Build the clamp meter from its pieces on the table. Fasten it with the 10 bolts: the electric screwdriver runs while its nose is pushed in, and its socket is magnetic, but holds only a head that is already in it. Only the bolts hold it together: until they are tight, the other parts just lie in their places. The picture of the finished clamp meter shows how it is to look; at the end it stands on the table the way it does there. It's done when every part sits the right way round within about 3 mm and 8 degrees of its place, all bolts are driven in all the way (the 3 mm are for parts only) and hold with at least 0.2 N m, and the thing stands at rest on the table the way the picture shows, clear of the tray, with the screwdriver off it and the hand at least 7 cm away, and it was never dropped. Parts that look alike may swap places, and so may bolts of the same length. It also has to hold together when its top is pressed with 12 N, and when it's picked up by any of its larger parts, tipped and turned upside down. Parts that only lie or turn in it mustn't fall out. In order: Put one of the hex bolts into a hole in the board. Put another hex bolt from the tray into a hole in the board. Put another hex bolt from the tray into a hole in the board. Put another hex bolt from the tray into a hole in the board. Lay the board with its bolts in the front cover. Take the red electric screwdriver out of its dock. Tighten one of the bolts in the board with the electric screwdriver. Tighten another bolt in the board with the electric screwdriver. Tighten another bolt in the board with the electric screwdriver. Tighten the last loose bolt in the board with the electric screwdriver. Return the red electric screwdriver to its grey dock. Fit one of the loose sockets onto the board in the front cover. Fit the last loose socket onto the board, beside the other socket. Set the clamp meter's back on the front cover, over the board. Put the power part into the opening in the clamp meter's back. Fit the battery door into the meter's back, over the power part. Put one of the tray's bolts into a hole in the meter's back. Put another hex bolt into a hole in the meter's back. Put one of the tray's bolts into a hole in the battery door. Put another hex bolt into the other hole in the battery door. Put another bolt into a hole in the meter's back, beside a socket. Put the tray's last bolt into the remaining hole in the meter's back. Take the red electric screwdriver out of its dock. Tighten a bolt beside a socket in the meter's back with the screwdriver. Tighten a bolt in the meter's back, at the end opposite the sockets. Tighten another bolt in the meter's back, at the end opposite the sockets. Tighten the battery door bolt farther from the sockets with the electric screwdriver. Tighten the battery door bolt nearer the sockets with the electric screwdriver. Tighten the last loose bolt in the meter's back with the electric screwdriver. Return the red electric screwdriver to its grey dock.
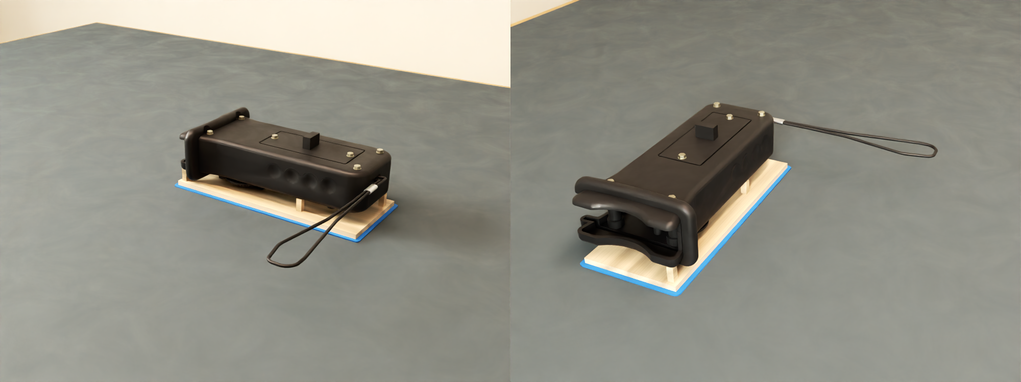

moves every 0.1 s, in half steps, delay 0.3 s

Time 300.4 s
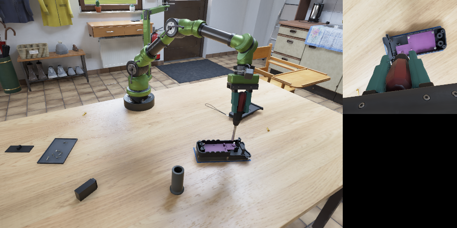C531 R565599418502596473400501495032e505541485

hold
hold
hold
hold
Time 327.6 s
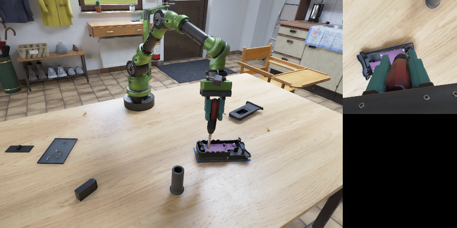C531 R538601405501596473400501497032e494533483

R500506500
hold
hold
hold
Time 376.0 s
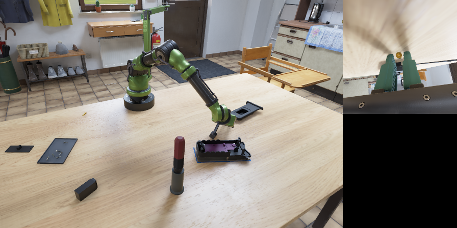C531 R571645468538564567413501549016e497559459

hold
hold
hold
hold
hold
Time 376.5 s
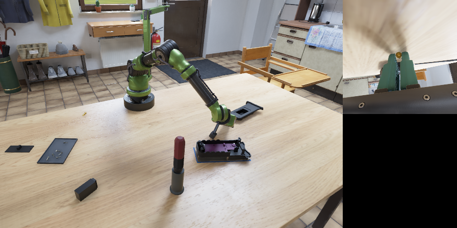C531 R571645468538564567413501549009e497559459

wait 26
R502490498
R501476496498500502500
R496464485491506506500
R489458469480512513500
R480458449469518521500
R471464432460522529500e502436562
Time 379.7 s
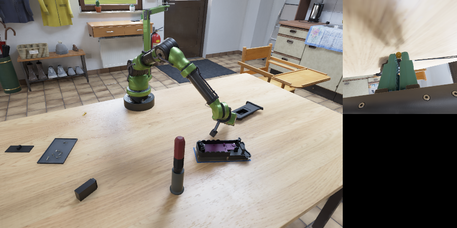C531 R571642467537566565413500549009e497557460

R463470421457524533500
R459474419457526537500
R457476418458526539500
R455478418460526541500
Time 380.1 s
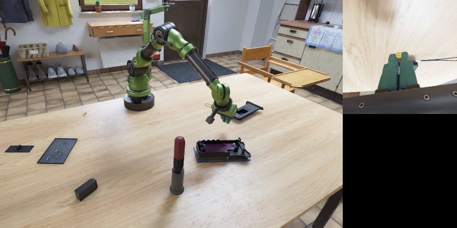C531 R565632453530588536423500564009e495541473

R451478419462526542500
R447478421465526546500
R448480425467526548500
R448482429469526549500
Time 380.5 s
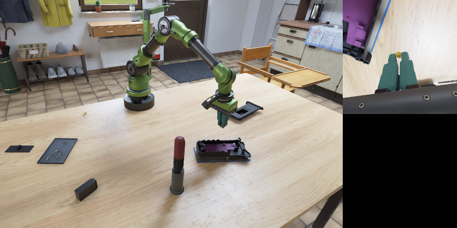C531 R554627434505600504438500578009e500538482

R449488433473526549500
R450494437475524548500
R458506450480520540500
R470522466488514528500
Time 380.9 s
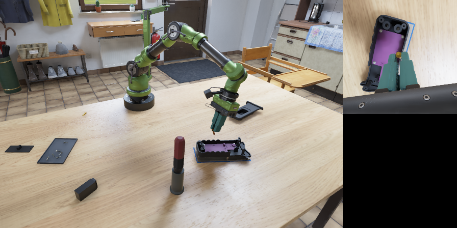C531 R544623420473595485452500588009e508544483

R483530482495508517500
R495532493
R502522498
R500510500500500500500
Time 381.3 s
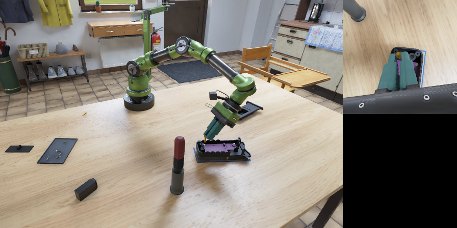C531 R536625411446582480465500594009e517558480

hold
hold
hold
hold
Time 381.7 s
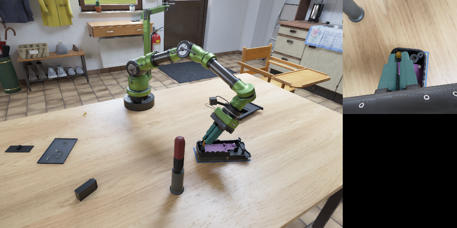C531 R536629410445581480466500594009e518562478

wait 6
R500504502
R498506502
R498506502
hold
hold
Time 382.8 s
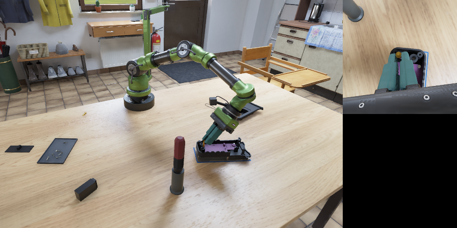C531 R536630410445581480465500594009e518562479

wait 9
R500504500
R500508498
R498508498
R498506500
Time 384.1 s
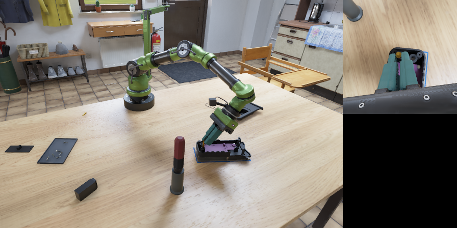C531 R536630411445581480466500594009e518562479

R500506500
R502506500
R502508500
R500510502
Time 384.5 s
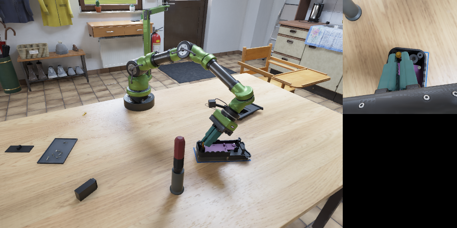C531 R535632411445581480466500594009e518562478

R498512502
R500512502
R500514502
R498512500
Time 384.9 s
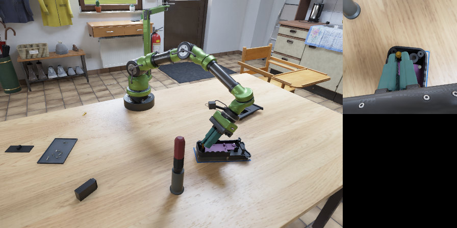C531 R536634411445581480465500594009e519563478

R498506500
hold
hold
hold
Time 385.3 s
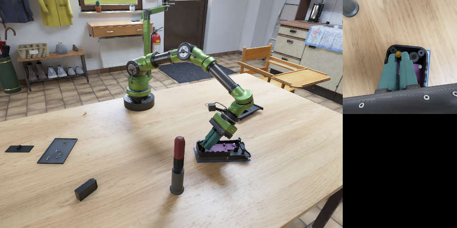C531 R536636411445581479465500594009e519564478

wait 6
R498500500500500500514
R498500500500500500506
hold
hold
hold
R498502502
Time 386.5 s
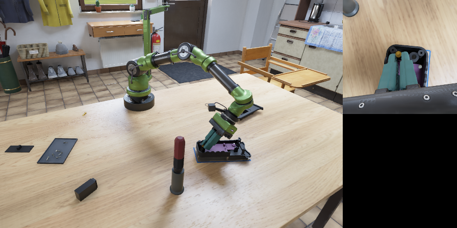C531 R536636411445581479465501594009e519564478

hold
hold
hold
hold
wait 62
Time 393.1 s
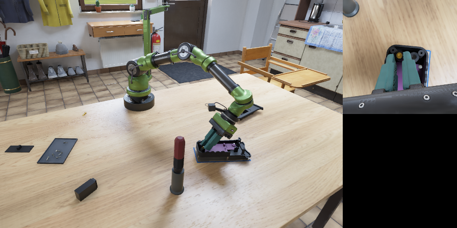C531 R536636410445581479465501594014e519564478

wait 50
R498500502
R498488502502502500500
R494472503502504500505
R479462505501512496500
R461458510501522492500
R444460517502534488497
R428460521503544483500
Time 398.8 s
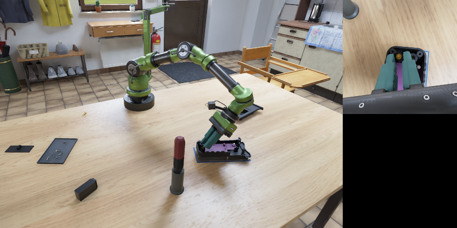C531 R535633411445581480466500594015e518562478

R421460523501548484500
R419462523501548484500
R417462523499546482500e448442514
R417460523497546482500
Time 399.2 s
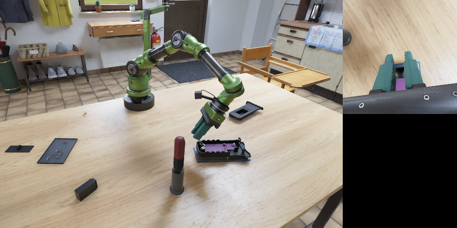C531 R521623415451587497495501600016e507547479

R419460525496546485500
R419460523496546486500
R421460523494546485500
R421460525492546485500
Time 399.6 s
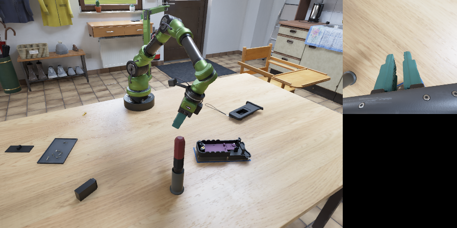C531 R505616420464593509526500597016e498537482

R423462526492544487500
R423462526490542489500
R423462526488542490500
R423462526489544492500
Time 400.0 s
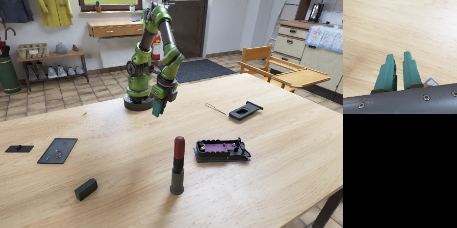C531 R487607425480597515558500581016e484526489

R423462528489544492500
R425464528487542492500
R433468525489536494500
R441472523491530497500
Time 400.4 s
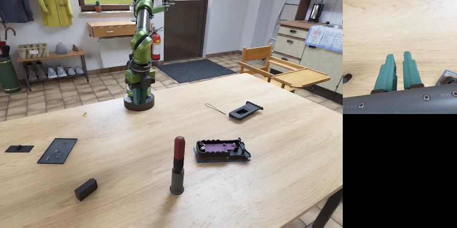C531 R470598431492599511582500558016e470519499

R454480517492524499500
R468486513494518499500
R483492507
R494498503500502500500
